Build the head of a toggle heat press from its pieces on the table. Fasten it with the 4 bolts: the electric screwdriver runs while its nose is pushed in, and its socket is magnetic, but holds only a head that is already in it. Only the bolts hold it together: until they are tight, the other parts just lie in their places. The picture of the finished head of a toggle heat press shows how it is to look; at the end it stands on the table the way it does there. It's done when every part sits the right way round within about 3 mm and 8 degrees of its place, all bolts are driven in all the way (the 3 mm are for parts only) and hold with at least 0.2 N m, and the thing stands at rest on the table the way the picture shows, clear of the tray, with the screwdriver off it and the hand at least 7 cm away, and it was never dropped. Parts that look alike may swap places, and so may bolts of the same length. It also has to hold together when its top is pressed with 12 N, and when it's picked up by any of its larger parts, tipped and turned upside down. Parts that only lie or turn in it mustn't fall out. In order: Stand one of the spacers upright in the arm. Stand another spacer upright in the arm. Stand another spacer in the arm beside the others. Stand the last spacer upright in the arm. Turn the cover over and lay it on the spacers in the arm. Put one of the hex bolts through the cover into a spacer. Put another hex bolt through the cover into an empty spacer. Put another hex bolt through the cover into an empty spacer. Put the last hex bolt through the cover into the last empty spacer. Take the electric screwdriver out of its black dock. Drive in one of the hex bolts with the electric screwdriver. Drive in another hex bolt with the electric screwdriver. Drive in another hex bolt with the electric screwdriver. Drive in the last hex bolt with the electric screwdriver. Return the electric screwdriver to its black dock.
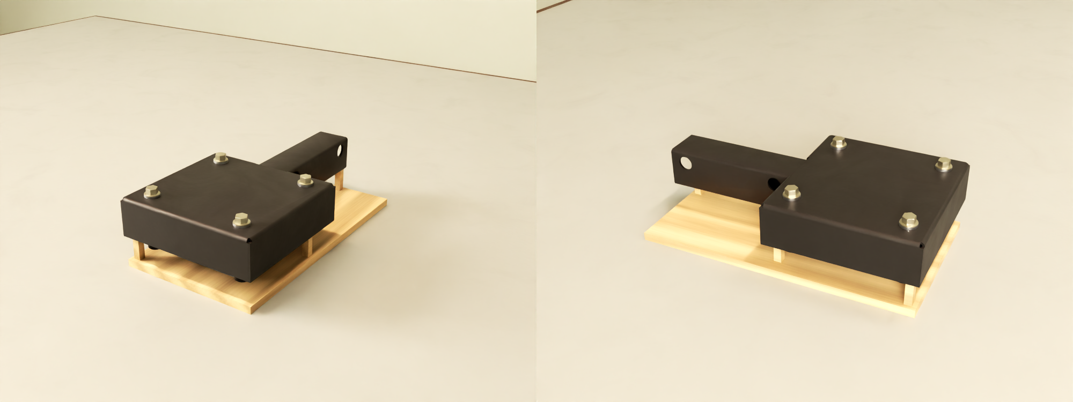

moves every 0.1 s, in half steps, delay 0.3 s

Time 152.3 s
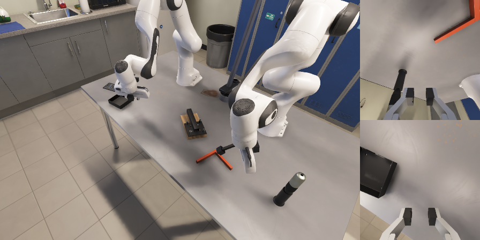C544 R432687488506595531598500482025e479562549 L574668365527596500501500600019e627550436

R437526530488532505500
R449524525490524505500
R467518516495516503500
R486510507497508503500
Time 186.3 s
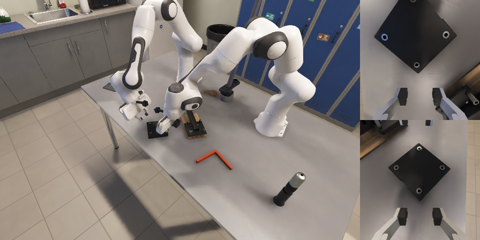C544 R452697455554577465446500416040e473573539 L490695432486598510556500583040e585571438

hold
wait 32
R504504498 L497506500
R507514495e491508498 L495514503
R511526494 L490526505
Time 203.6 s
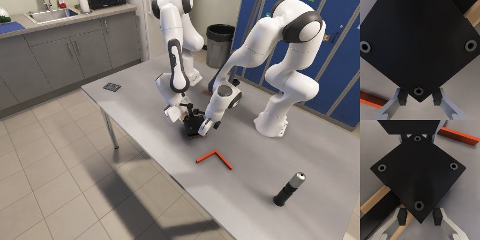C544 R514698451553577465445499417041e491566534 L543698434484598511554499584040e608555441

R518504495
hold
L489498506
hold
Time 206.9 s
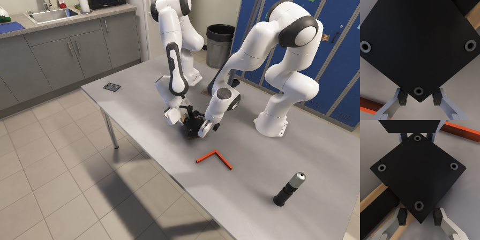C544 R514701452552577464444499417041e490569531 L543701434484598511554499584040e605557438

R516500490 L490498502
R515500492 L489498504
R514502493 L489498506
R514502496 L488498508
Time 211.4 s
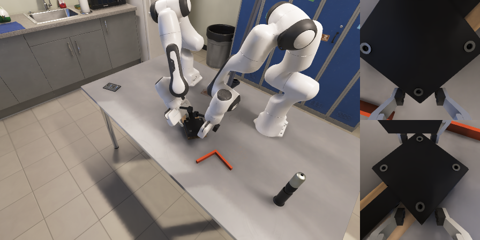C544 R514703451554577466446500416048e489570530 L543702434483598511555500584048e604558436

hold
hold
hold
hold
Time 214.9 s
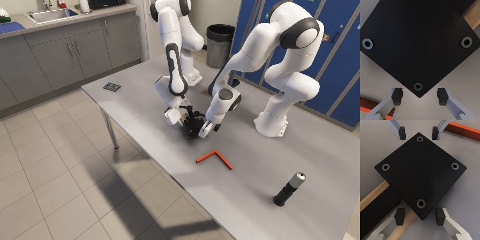C544 R514701452553577465445500416048e489569531 L544700433483598511555500584056e605557436

R435484544508476512500 L529458419498468496500
R416500557510470516500 L532464409498462496500
R409504558510470519500 L535462408498462496500
R410506560508468521500 L537458410500462494500
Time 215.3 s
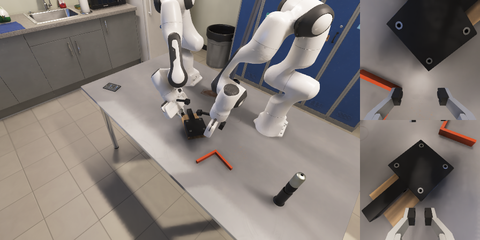C544 R507692456553579469450499413014e494562539 L548690424483598508544500590056e616551444

R412506561507468522500 L541456411500462494500
R409504561504468522500 L545458415498462493500
R405504560504468522500 L551460417498462493500
R405504563504468522500 L556458421500462494500
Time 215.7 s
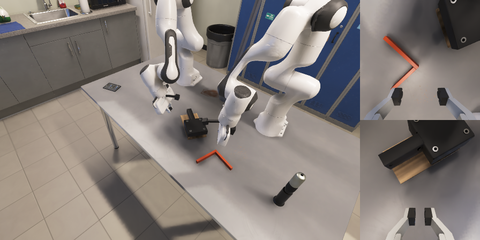C544 R489693469546588486472499404014e493559544 L555682405485599504517499599056e625549448

R408506566503468524500 L557458423500462494500
R406504564501468523500 L560458425500462494500
R406504561500468521500 L566460428500462494500
R405506563497470521500 L573458431501460496500
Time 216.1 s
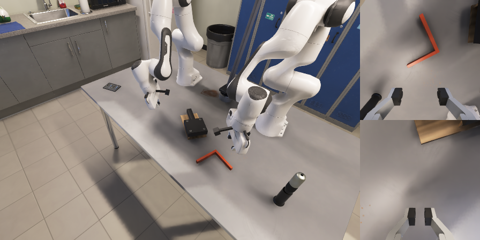C544 R469694482533594498496499400014e492557549 L567673388488599499489499599056e632548452

R408506566496470523500 L575458436501460496500
R412504567496470523500 L575456438501462496500
R416504565494470522500 L579460444502462494500
R415506564493470520500 L582460446502462494500
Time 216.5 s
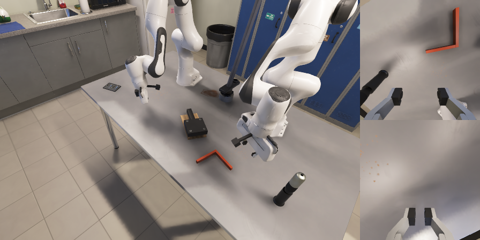C544 R449695496518598503519499402014e489557552 L581664372492600497460499592056e636547456

R412508564492470522500 L585462449502462494500
R412506564490470520500 L586460453502462494500
R412504564490470520500 L587462459504464495500
R412502564488470519500 L581464462504466495500
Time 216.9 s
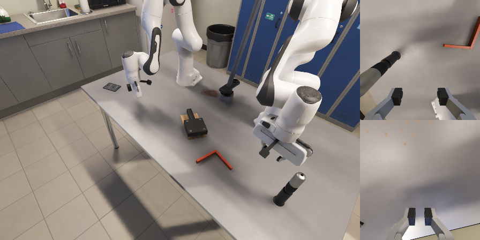C544 R431696510503600501541499409014e486556556 L598655361496600497436499577056e639547459

R412502564487470518500 L572470467503470497500
R409504564487470518500 L554478475503480497500
R409504561484470518500 L533486484501488498500
R412504564484470515500 L514494491
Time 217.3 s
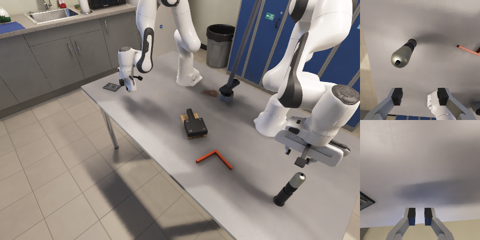C544 R412696523490599492561499421014e479558561 L616647352499600499418500558056e639547459

R411502565482470514500
R409500561481470513500e447544627
R408500560479470511500
R414500558479472511500
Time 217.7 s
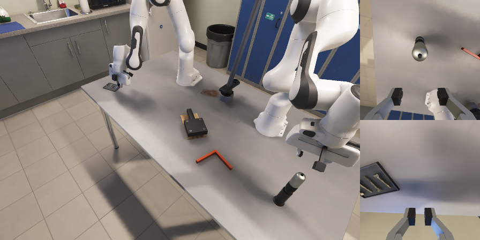C544 R393697536483596479578500438014e467563575 L622645349500600500414500551056e640547458

R428502551481476510500
R450502539486484507500
R469502523490490505500
R485500508 L502500501
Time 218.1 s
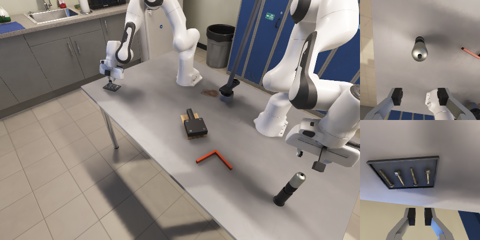C544 R375697549482591463590500457014e458573599 L622645349500600500414500551056e640547458

hold
L500500500
hold
R500500500
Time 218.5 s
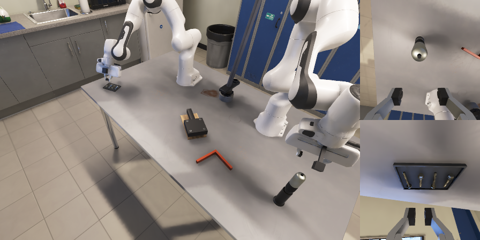C544 R369697554482588456593500463014e456580611 L622645349500600500414500551056e640547458

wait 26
R503506503
R505518507500502500500
R508532509500504500500
R508540512500506500500
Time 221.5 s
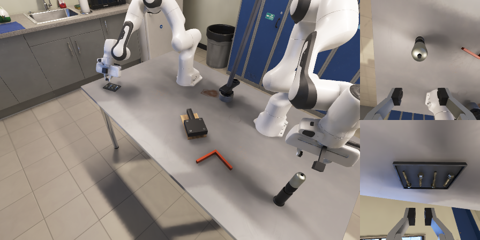C544 R369697553482588456593500462014e456580611 L622645349500600500414500551056e640547458

R506538511
R502532507500502500500
R500520503
R500510503
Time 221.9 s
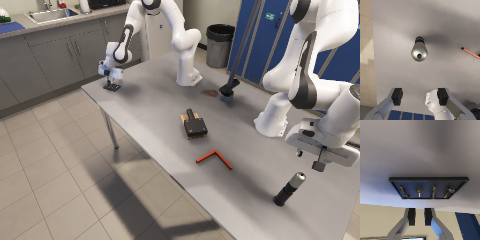C544 R370704556481588457591500460014e454582611 L622645349500600500414500551056e640547458

hold
R500502500
R500502500
hold
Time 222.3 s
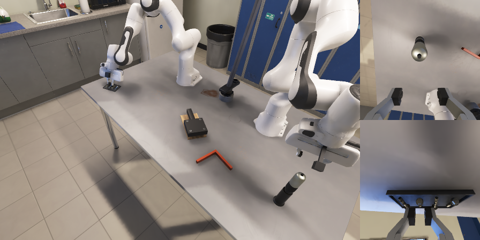C544 R370708556481588457591500459014e453585612 L622645349500600500414500551056e640547458

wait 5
R498502499
R498504499
R498506499
R500506500
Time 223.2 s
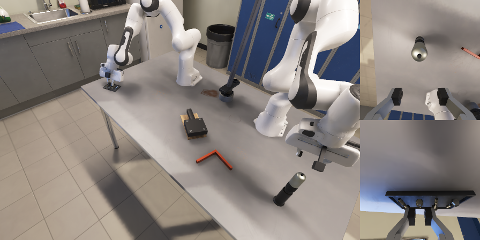C544 R370708556481588457591500459014e452586612 L622645349500600500414500551056e640547458

hold
R500504500
R500504500500500500486
hold
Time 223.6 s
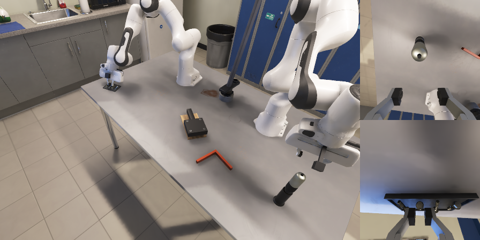C544 R370709556481588457591500459014e452587612 L622645349500600500414500551056e640547458

hold
hold
hold
hold
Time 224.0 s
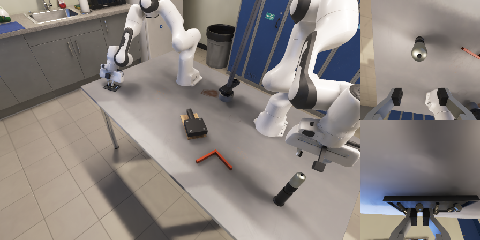C544 R370710556481588457591500459004e451587612 L622645349500600500414500551056e640547458

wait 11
R500494500
R498482499
R501466496501502498500
R513454488504504498500
R532454472508508497500
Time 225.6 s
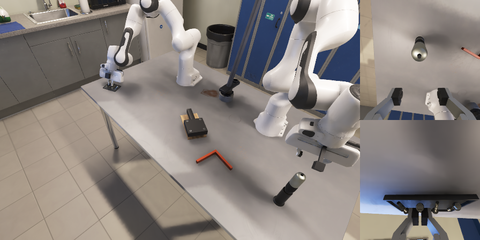C544 R370709556481588457591500459003e452587612 L622645349500600500414500551056e640547458

R559472451515512492500
R579490434521516489500 L500500500
R586494426523518489500
R585492428523518486500
